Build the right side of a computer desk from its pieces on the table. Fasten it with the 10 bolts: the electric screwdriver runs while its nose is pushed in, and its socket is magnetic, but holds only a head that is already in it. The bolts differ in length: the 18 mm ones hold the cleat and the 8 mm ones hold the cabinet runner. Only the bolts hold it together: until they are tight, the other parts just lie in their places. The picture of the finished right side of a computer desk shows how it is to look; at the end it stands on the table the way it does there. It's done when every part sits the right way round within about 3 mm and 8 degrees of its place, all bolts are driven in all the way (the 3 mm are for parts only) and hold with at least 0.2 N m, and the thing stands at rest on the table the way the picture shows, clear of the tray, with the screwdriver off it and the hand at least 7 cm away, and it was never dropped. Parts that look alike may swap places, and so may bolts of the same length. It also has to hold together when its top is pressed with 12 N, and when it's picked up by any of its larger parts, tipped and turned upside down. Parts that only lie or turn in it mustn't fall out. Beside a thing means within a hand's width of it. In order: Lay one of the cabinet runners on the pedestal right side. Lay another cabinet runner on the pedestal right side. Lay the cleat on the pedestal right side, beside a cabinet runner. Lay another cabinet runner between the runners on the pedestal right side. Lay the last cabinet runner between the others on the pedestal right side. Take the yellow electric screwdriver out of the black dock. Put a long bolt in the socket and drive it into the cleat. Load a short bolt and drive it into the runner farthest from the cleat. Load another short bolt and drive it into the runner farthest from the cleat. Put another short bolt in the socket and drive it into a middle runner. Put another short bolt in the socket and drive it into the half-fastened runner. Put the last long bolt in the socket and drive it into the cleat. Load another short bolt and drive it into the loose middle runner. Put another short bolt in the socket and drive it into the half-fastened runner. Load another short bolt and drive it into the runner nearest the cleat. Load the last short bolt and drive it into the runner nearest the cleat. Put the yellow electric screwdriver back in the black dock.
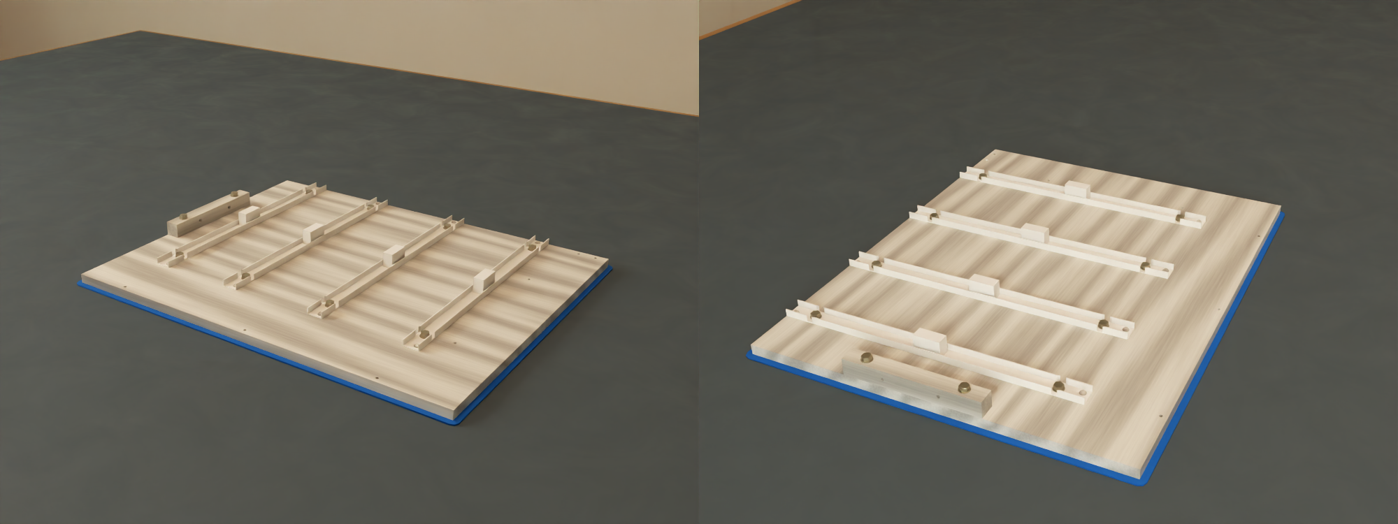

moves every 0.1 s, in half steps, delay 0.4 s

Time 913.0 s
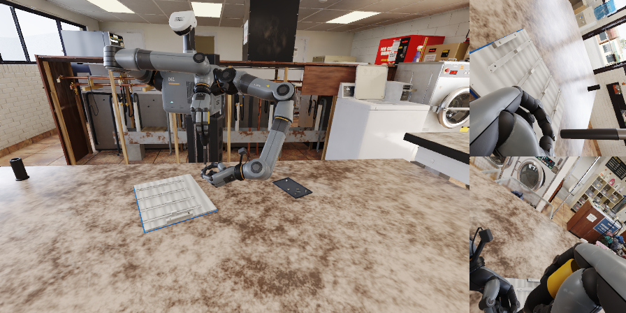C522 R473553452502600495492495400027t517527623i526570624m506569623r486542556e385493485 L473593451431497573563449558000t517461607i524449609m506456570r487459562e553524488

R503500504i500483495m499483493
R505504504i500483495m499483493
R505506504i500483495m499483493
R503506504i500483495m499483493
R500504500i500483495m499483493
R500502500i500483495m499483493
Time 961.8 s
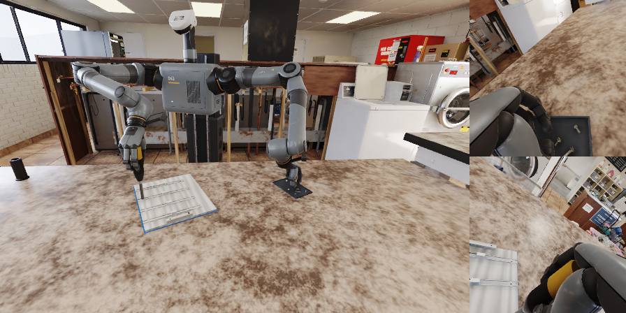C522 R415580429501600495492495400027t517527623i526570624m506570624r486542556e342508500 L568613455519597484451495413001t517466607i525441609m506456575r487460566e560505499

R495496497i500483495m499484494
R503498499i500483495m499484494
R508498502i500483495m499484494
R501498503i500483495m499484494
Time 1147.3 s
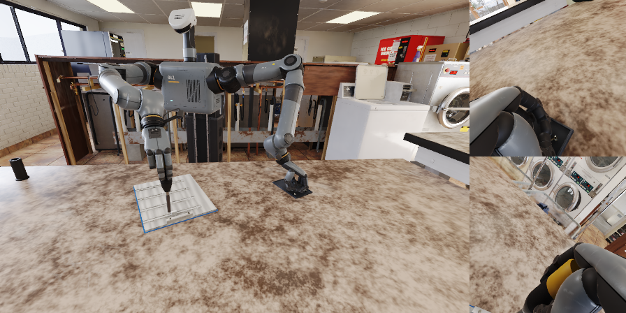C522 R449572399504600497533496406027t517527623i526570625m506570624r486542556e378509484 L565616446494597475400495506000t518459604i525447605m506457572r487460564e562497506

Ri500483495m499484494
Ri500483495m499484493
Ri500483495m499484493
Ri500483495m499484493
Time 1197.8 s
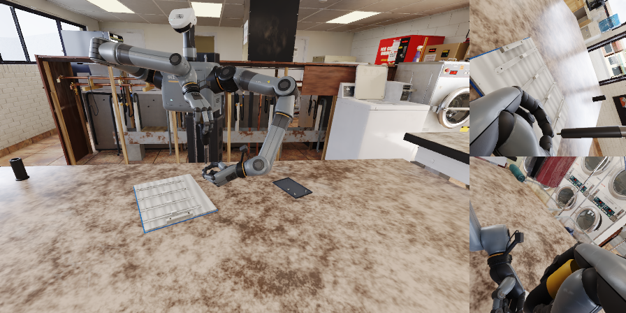C522 R472552451505600497551495414027t517527623i526570625m506570624r486542556e371487488 L473593451424500565556449565000t518460607i524450609m506456570r487460562e554519489

Ri500483495m499484494
Ri500483495m499484494
Ri500483495m499484494
Ri500483495m499484494
Ri500483495m499484494
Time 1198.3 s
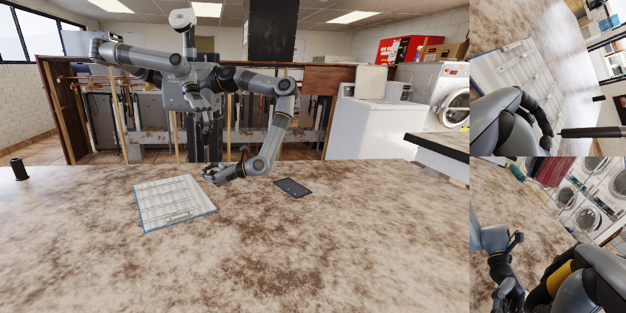C522 R472552451505600497551495414027t517527623i526570625m506570624r486542556e371487488 L473593451424500565556449565000t518460607i524450609m506456570r487460562e554519489

Ri500483495m499484494
Ri500483495m499484494
Ri500483495m499484494
Ri500483495m499484494
Ri500483495m499484494
Ri500483495m499484494
Ri500483495m499484494
Ri500483495m499484494
Ri500483495m499484494
Ri500483495m499484494
Ri500483495m499484494
Ri500483495m499484494
Ri500483495m499484494
Ri500483495m499484494
Ri500483495m499484494
Ri500483495m499484494
Ri500483495m499484494
Ri500483495m499484494
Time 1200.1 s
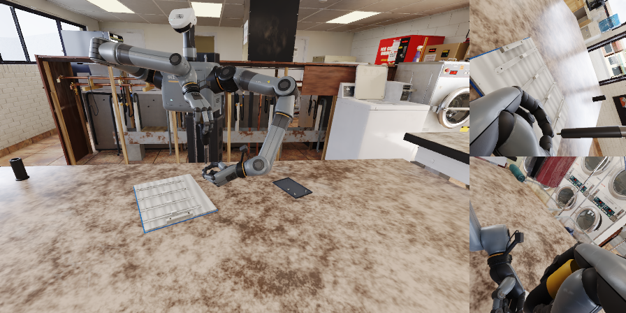C522 R472552451505600497551495414027t517527623i526570625m506570624r486542556e371487488 L473593451424500565556449565000t518460607i524450609m506456570r487460562e554519489

Ri500483495m499484494
Ri500483495m499484494
Ri500483495m499484494
Ri500483495m499484494
Ri500483495m499484494
Ri500483495m499484494
Ri500483495m499484494
Ri500483495m499484494
Ri500483495m499484494
Ri500483495m499484494
Ri500483495m499484494
Ri500483495m499484494
Ri500483495m499484494
Ri500483495m499484494
Ri500483495m499484494
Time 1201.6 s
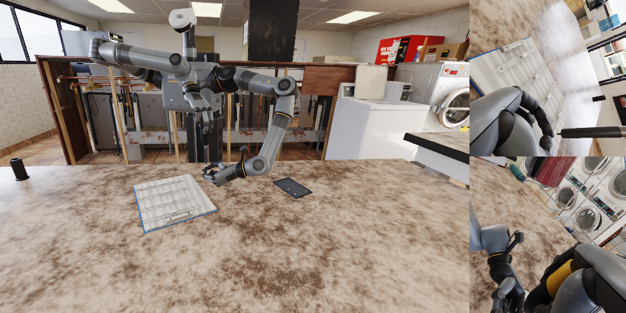C522 R472552451505600497551495414027t517527623i526570625m506570624r486542556e371487488 L473593451424500565556449565000t518460607i524450609m506456570r487460562e554519489

Ri500483495m499484494
Ri500483495m499484494
Ri500483495m499484494
Ri500483495m499484494
Ri500483495m499484494
Ri500483495m499484494
Ri500483495m499484494
Ri500483495m499484494
Ri500483495m499484494
Ri500483495m499484494
Ri500483495m499484494
Ri500483495m499484494
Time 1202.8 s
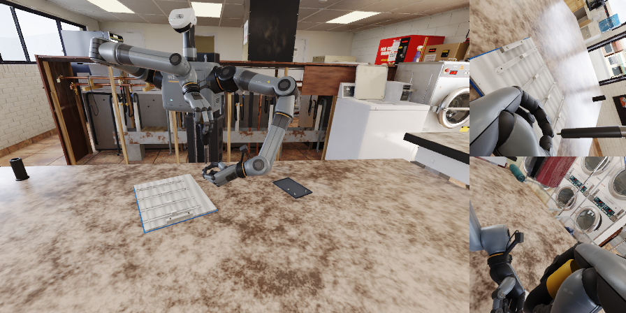C522 R472552451505600497551495414027t517527623i526570625m506570624r486542556e371487488 L473593451424500565556449565000t518460607i524450609m506456570r487460562e554519489

Ri500483495m499484494
Ri500483495m499484494
Ri500483495m499484494
Ri500483495m499484494
Ri500483495m499484494
Ri500483495m499484494
Ri500483495m499484494
Ri500483495m499484494
Ri500483495m499484494
Ri500483495m499484494
Ri500483495m499484494
Ri500483495m499484494
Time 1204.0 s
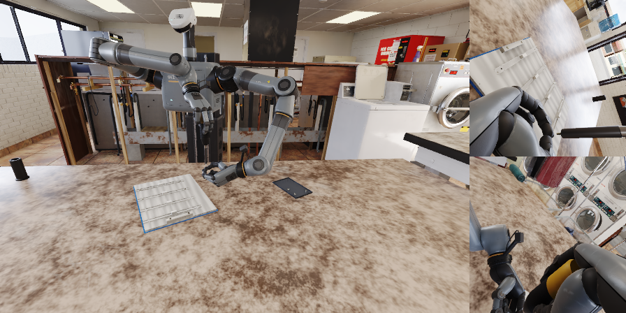C522 R472552451505600497551495414027t517527623i526570625m506570624r486542556e371487488 L473593451424500565556449565000t518460607i524450609m506456570r487460562e554519489

Ri500483495m499484494
Ri500483495m499484494
Ri500483495m499484494
Ri500483495m499484494
Ri500483495m499484494
Ri500483495m499484494
Ri500483495m499484494
Ri500483495m499484494
Ri500483495m499484494
Ri500483495m499484494
Ri500483495m499484494
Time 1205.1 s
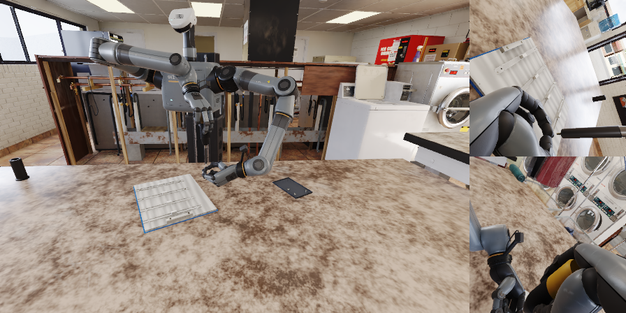C522 R472552451505600497551495414027t517527623i526570625m506570624r486542556e371487488 L473593451424500565556449565000t518460607i524450609m506456570r487460562e554519489

Ri500483495m499484494
Ri500483495m499484494
Ri500483495m499484494
Ri500483495m499484494
Ri500483495m499484494
Ri500483495m499484494
Ri500483495m499484494
Ri500483495m499484494
Ri500483495m499484494
Ri500483495m499484494
Ri500483495m499484494
Ri500483495m499484494
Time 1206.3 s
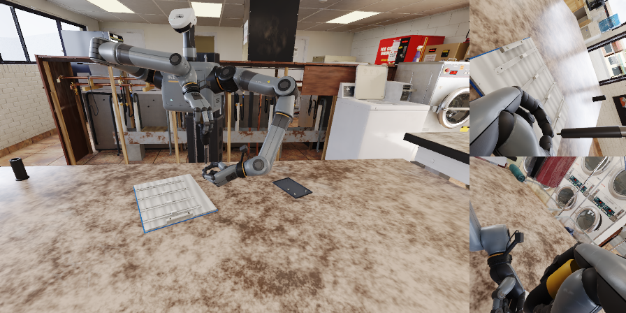C522 R472552451505600497551495414027t517527623i526570625m506570624r486542556e371487488 L473593451424500565556449565000t518460607i524450609m506456570r487460562e554519489

Ri500483495m499484494
Ri500483495m499484494
Ri500483495m499484494
Ri500483495m499484494
Ri500483495m499484494
Ri500483495m499484494
Ri500483495m499484494
Ri500483495m499484494
Ri500483495m499484494
Ri500483495m499484494
Ri500483495m499484494
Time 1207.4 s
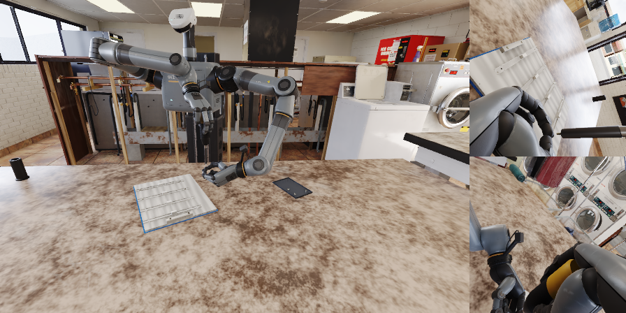C522 R472552451505600497551495414027t517527623i526570625m506570624r486542556e371487488 L473593451424500565556449565000t518460607i524450609m506456570r487460562e554519489

Ri500483495m499484494
Ri500483495m499484494
Ri500483495m499484494
Ri500483495m499484494
Ri500483495m499484494
Ri500483495m499484494
Ri500483495m499484494
Ri500483495m499484494
Ri500483495m499484494
Ri500483495m499484494
Ri500483495m499484494
Ri500483495m499484494
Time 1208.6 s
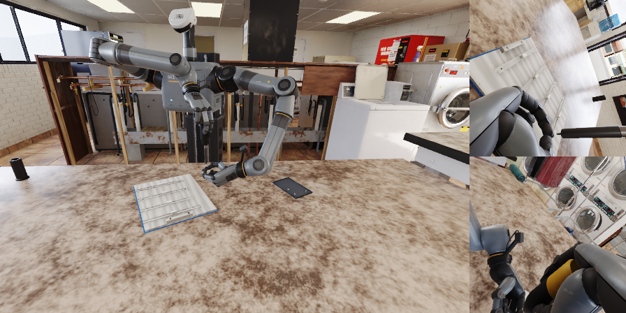C522 R472552451505600497551495414027t517527623i526570625m506570624r486542556e371487488 L473593451424500565556449565000t518460607i524450609m506456570r487460562e554519489

Ri500483495m499484494
Ri500483495m499484494
Ri500483495m499484494
Ri500483495m499484494
Ri500483495m499484494
Ri500483495m499484494
Ri500483495m499484494
Ri500483495m499484494
Ri500483495m499484494
Ri500483495m499484494
Ri500483495m499484494
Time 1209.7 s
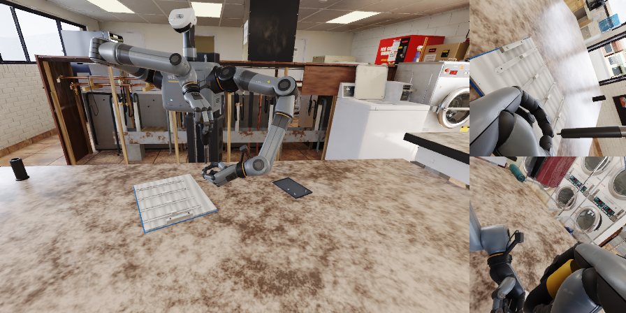C522 R472552451505600497551495414027t517527623i526570625m506570624r486542556e371487488 L473593451424500565556449565000t518460607i524450609m506456570r487460562e554519489

Ri500483495m499484494
Ri500483495m499484494
Ri500483495m499484494
Ri500483495m499484494
R500496500i500483495m499484494 L504500497
Ri500483495m499484494 L515502487t500501500i500498500m500500502r500500501
R500494500i500483495m499484494 L528506478495508502500t500504500i501493500m500500504r500500503
R500492500i500483495m499484494 L538508476484526506500t500506500i501491500m500500505r500500504
R500490500i500483495m499484494 L540508477473540509500
R498488499i500483495m499484494 L534504485468548511500
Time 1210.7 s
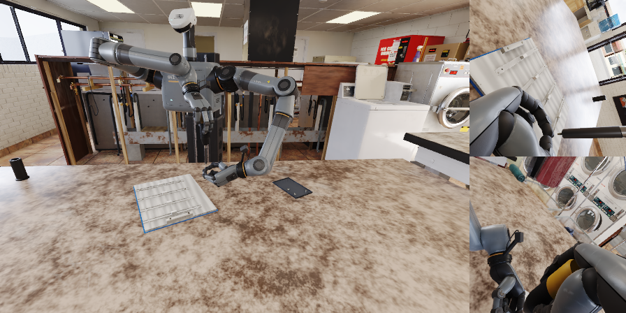C522 R472552451505600497551495414027t517527623i526570625m506570624r486542556e371487488 L474594450424500565556449566000t518460607i524450609m506456570r487460563e554519489

R496488498i500483495m499484494 L527500495463550511500
R495490497i500483495m499484494 L522496500460550509500
R494494495i500483495m499484494 L520496501459550507500e471496468
R492500494i500483495m499484494 L522498500459548507500
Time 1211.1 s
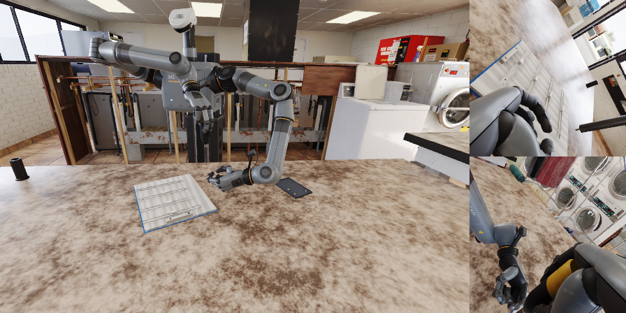C522 R472550451505600497551495414027t517527623i526570625m506570624r486542556e371487488 L482595446440508579572462558001t518466607i525441609m506456575r487460566e550524484

R493504492i500483495m499484494 L522498500459548507500
R493506492i500483495m499484494 L523496502457546506500
R491508491i500483495m499484494 L527494504455546505500
R491510491i500483495m499484494 L529496505454544504500
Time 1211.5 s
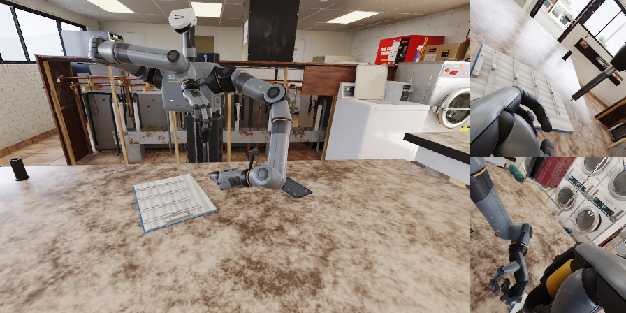C522 R471549450505600497551495414027t517527623i526570625m506570624r486542556e370487489 L489596446471531591592481535001t518466607i525441609m506456575r487460566e543526477

R492512489i500483495m499484494 L526496506454544504500
R490512488i500483495m499484494 L526496506454544502500
R490512488i500483495m499484494 L526498506454544502500
R490512488i500483495m499484494 L528500507455544501500
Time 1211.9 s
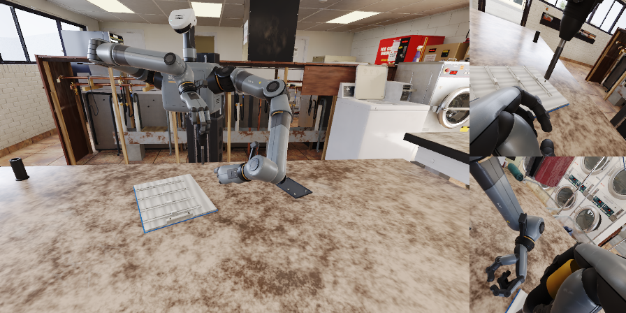C522 R469552447505600497551495414027t517527623i526570625m506570624r486542556e369488489 L496597447503563578600493502001t518466607i525441609m506456575r487460566e543519475

R492512489i500483495m499484494 L531498509455544501500
R490512488i500483495m499484494 L532498511457544501500
R490514488i500483495m499484494 L532500511458544500500
R491514487i500483495m499484494 L533502509457546497500
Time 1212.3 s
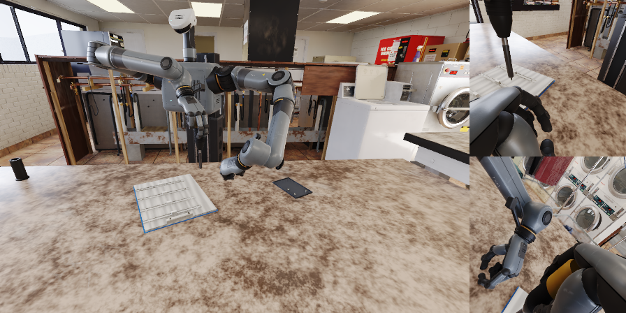C522 R467555444505600497551495414027t517527623i526570625m506570624r486542556e368491488 L503597447524585546595489471001t518466607i525441609m506456575r487460566e548510480

R491512487i500483495m499484494 L536502509457546497500
R491512487i500483495m499484494 L538504509460548496500
R490512488i500483495m499484494 L538504509461548492500
R490512488i500483495m499484494 L539506508464550491500
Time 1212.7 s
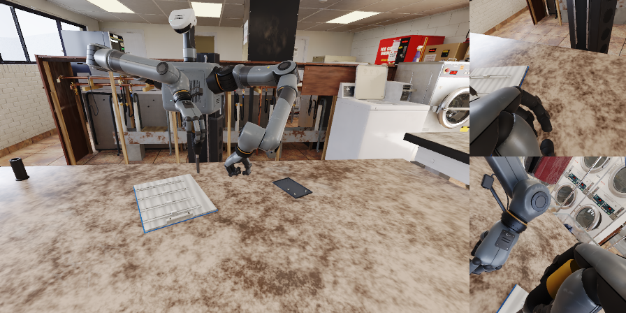C522 R465559441505600497551495414027t517527623i526570625m506570624r486542556e367493488 L511598448534594505580474446001t518466607i525441609m506456575r487460566e554502489

R491510487i500483495m499484494 L539508508466552488500
R493510488i500483495m499484494 L539508508469552487500
R492512489i500483495m499484494 L540506508472552484500
R493512492i500483495m499484494 L541504507473552482500
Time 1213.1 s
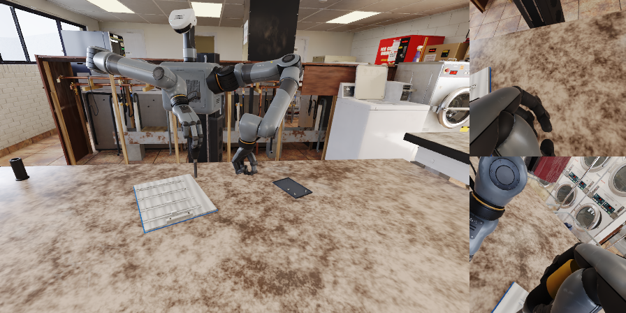C522 R463562438505600497551495414027t517527623i526570625m506570624r486542556e366495488 L520599448532588464555452431001t518466607i525441609m506456575r487460566e559496500

R493510492i500483495m499484494 L542504505477554480500
R493512492i500483495m499484494 L542504505480556477500
R493512492i500483495m499484494 L544506506485554475500
R495510493i500483495m499484494 L542506505489554472500
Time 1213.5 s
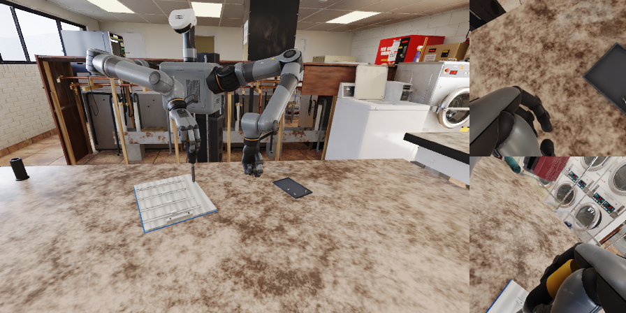C522 R462565436505600497551495414027t517527623i526570625m506570624r486542556e366497488 L528600448521573435519431430001t518466607i525441609m506456575r487460566e561491509

R495508493i500483495m499484494 L541504502491554469500
R496508494i500483495m499484494 L542502500495552469500
R495508496500500500500i500483495m499484494 L543502499499552466500
R496508498i500483495m499484494 L541504498501552465500
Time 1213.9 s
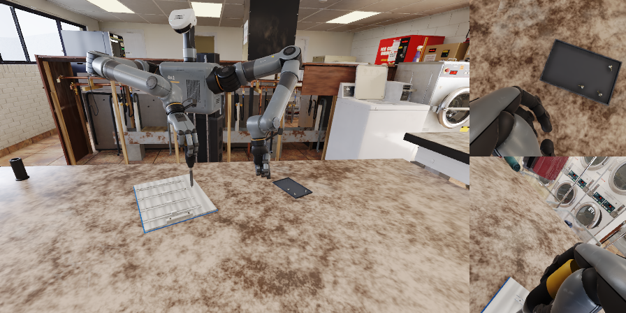C522 R460568434505600497551495414027t517527623i526570625m506570624r486542556e365499488 L537601448502562421476424440001t518466607i525441609m506456575r487460566e561488515

R498510499i500483495m499484494 L540504500506552465500
R498510499i500483495m499484494 L538502499509550464500
R496510500i500483495m499484494 L539500497511548463500e503500508
R497510501i500483495m499484494 L537498498514548462500
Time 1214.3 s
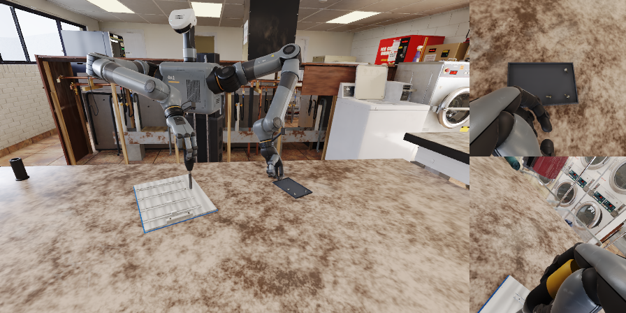C522 R459571433505600498551496414027t517527623i526570625m506570624r486542556e365500487 L546602448485562423436434459001t518466607i525441609m506456575r487460566e561486517

R501510503i500483495m499484494 L533498496517548461500
R502508501i500483495m499484494 L533498496520546463500
R501506498i500483495m499484494 L531498495522544464500
R500506500i500483495m499484494 L529500494523544462500
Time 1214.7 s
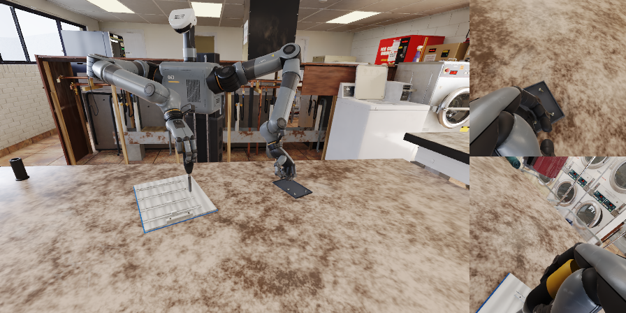C522 R459574432505600498551496414027t517527623i526570625m506570624r486542556e365502487 L554602448477574437410459485001t518466607i525441609m506456575r487460566e562486518

R499504502i500483495m499484494 L527508495524542465500
R499502502i500483495m499484494 L527520495524538469500
R500502500i500483495m499484494 L522532500519530476500
Ri500483495m499484494 L510538498511516487500
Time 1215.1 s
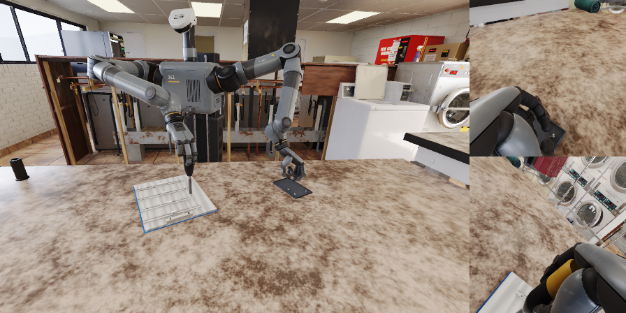C522 R459576432505600498551496414027t517527623i526570625m506570624r486542556e366503487 L561603447482589458402486514001t518466607i525441609m506456575r487460566e561486518

R500500500i500483495m499484494 L502532496
Ri500483495m499484494 L498516499
Ri500483495m499484494 L499502502
Ri500483495m499484494
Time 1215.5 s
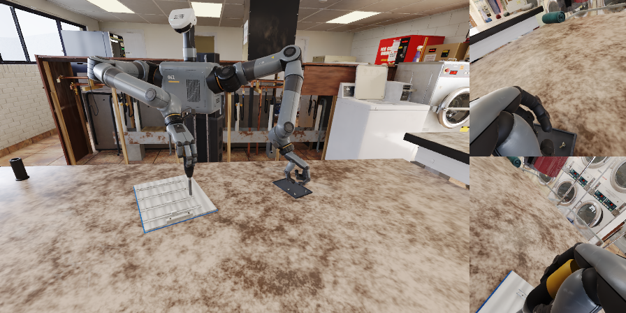C522 R459577432505600497551495414027t517527623i526570625m506570624r486542556e366503487 L566610447490596475406499534001t518466607i525441609m506456575r487460566e562490513

Ri500483495m499484494
Ri500483495m499484494
Ri500483495m499484494
Ri500483495m499484494
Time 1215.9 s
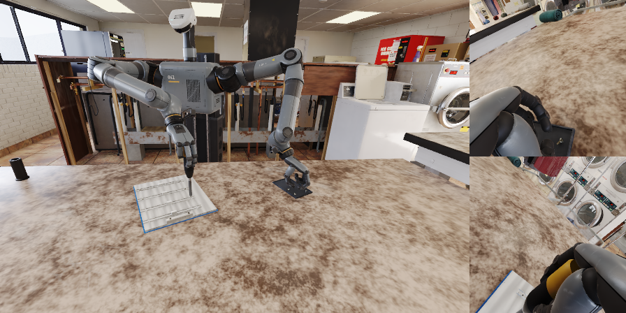C522 R459577432505600497551495414027t517527623i526570625m506570624r486542556e366503487 L566612447490596475406500534001t518466607i525441609m506456575r487460566e562491511

Ri500483495m499484494
Ri500483495m499484494
Ri500483495m499484494
Ri500483495m499484494
Ri500483495m499484494
Ri500483495m499484494
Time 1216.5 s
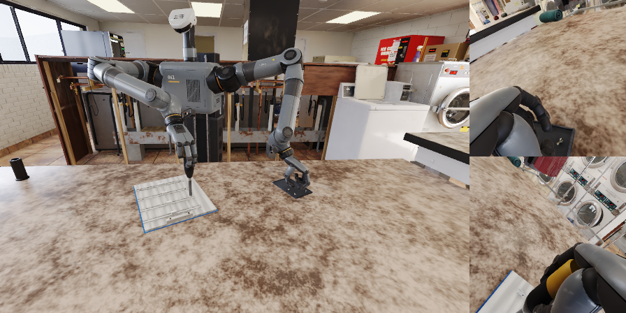C522 R459577432505600498551496414027t517527623i526570625m506570624r486542556e366503487 L566612447490596475406500534001t518466607i525441609m506456575r487460566e562491511

Ri500483495m499484494
Ri500483495m499484494
Ri500483495m499484494
Ri500483495m499484494
Ri500483495m499484494
Ri500483495m499484494
Ri500483495m499484494
Ri500483495m499484494
Ri500483495m499484494
Ri500483495m499484494
Ri500483495m499484494
Ri500483495m499484494
Ri500483495m499484494
Ri500483495m499484494
Ri500483495m499484494
Ri500483495m499484494
Ri500483495m499484494
Ri500483495m499484494
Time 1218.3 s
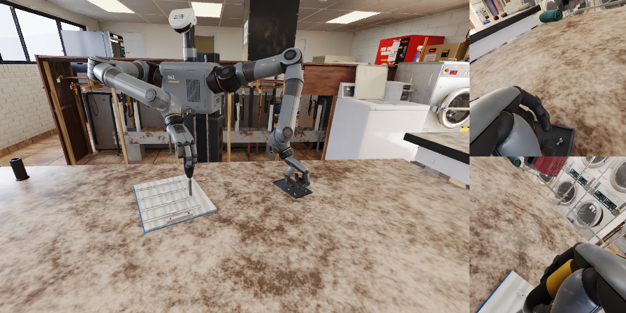C522 R459577432505600498551496414027t517527623i526570625m506570624r486542556e366503487 L566612447490596475406500534001t518466607i525441609m506456575r487460566e562491511

Ri500483495m499484494
Ri500483495m499484494
Ri500483495m499484494
Ri500483495m499484494
Ri500483495m499484494
Ri500483495m499484494
Ri500483495m499484494
Ri500483495m499484494
Ri500483495m499484494
Ri500483495m499484494
Ri500483495m499484494
Ri500483495m499484494
Ri500483495m499484494
Ri500483495m499484494
Ri500483495m499484494
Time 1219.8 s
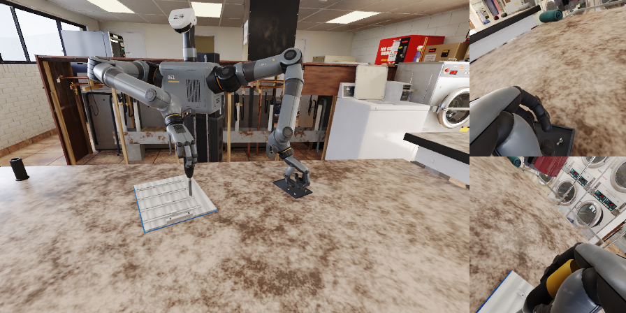C522 R459577432505600498551496414027t517527623i526570625m506570624r486542556e366503487 L566612447490596475406500534001t518466607i525441609m506456575r487460566e562491511

Ri500483495m499484494
Ri500483495m499484494
Ri500483495m499484494
Ri500483495m499484494
Ri500483495m499484494
Ri500483495m499484494
Ri500483495m499484494
Ri500483495m499484494
Ri500483495m499484494
Ri500483495m499484494
Ri500483495m499484494
Ri500483495m499484494
Ri500483495m499484494
Ri500483495m499484494
Ri500483495m499484494
Ri500483495m499484494
Ri500483495m499484494
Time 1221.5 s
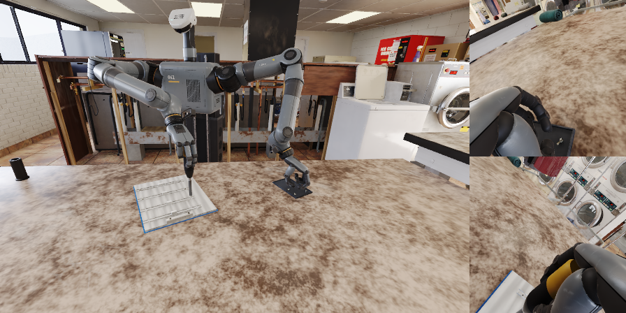C522 R459577432505600498551496414027t517527623i526570625m506570624r486542556e366503487 L566612447490596475406500534001t518466607i525441609m506456575r487460566e562491511

Ri500483495m499484494
Ri500483495m499484493
Ri500483495m499484493
Ri500483495m499484494
Ri500483495m499484494
Ri500483495m499484494
Ri500483495m499484494
Ri500483495m499484494
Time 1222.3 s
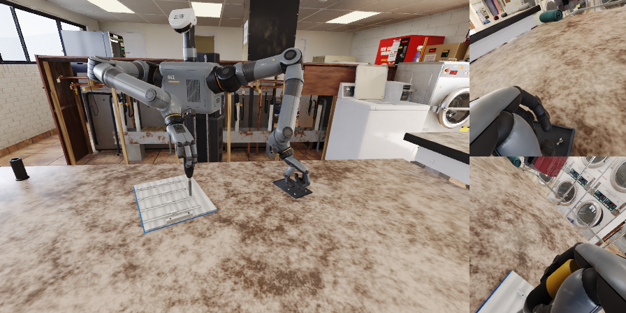C522 R459577432505600498551496414027t517527623i526570625m506569624r486542556e366503487 L566612447490596475406500534001t518466607i525441609m506456575r487460566e562491511

Ri500483495m499484494
Ri500483495m499484494
Ri500483495m499484494
Ri500483495m499484494
Ri500483495m499484494
Ri500483495m499484494
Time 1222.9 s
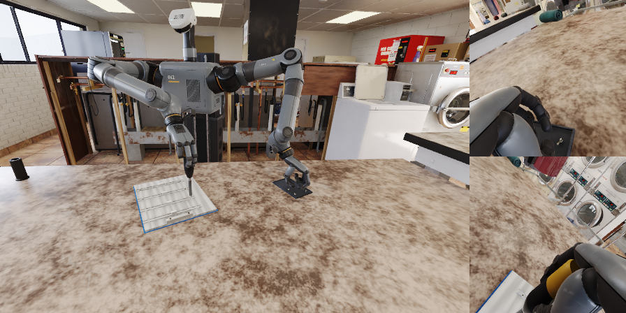C522 R459577432505600498551496414027t517527623i526570625m506570624r486542556e366503487 L566612447490596475406500534001t518466607i525441609m506456575r487460566e562491511

Ri500483495m499484494
Ri500483495m499484494
Ri500483495m499484494
Ri500483495m499484494
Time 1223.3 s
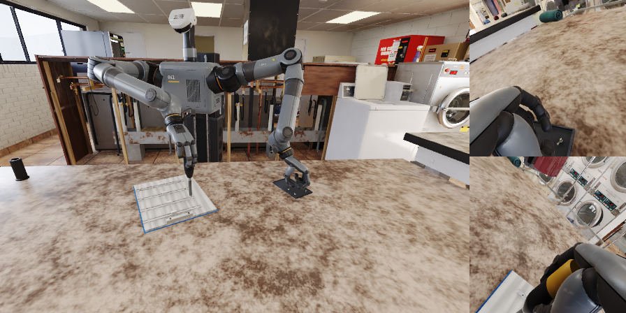C522 R459577432505600498551496414027t517527623i526570625m506570624r486542556e366503487 L566612447490596475406500534001t518466607i525441609m506456575r487460566e562491511

Ri500483495m499484494
Ri500483495m499484494
Ri500483495m499484494
Ri500483495m499484494
Ri500483495m499484494
Ri500483495m499484494
Ri500483495m499484494
Ri500483495m499484494
Ri500483495m499484494
Ri500483495m499484494
Ri500483495m499484494
Ri500483495m499484494
Ri500483495m499484494
Ri500483495m499484494
R499498502i500483495m499484494
R498502504i500483495m499484494
R498504504i500483495m499484494
R498504504i500483495m499484494
R501502503i500483495m499484494
R499504502i500483495m499484494
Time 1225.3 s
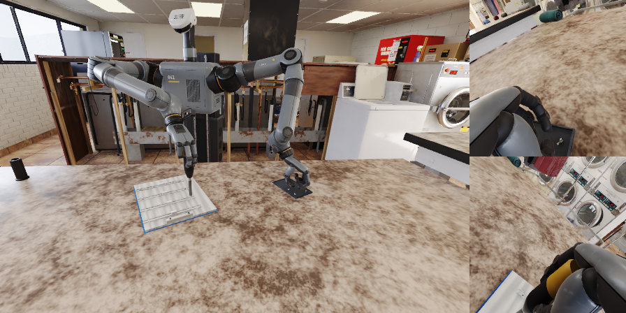C522 R459577432505600498551495414027t517527623i526570625m506570624r486542556e366503487 L566612447490596475406500534001t518466607i525441609m506456575r487460566e562491511

R499504502i500483495m499484494
R499502502i500483495m499484494
R501500503i500483495m499484494
R499500502i500483495m499484494
